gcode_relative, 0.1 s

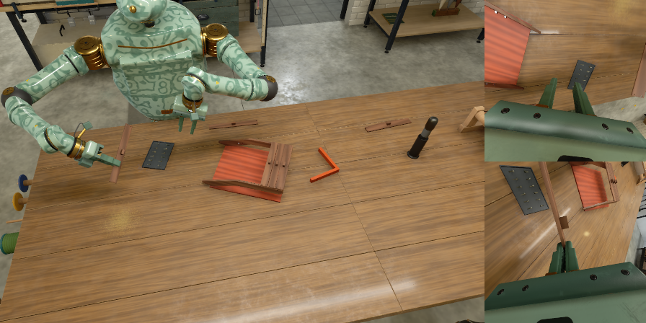R 525 -181 167, 1 71 -70, 42 63 65, 4. L 449 77 213, 0 -26 -97, -24 -94 25, 32. Base. Camera 1341 106 1068, -63 12 -77, 19 98 0

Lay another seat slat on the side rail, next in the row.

T1 G91 G1 X-11.4 Y13.5 Z5.2 A2.9 B-4.6 C3.5 S0.0
T2 G91 G1 X-2.1 Y-18.4 Z6.5 A-1.7 B-3.2 C-8.9 S31.6
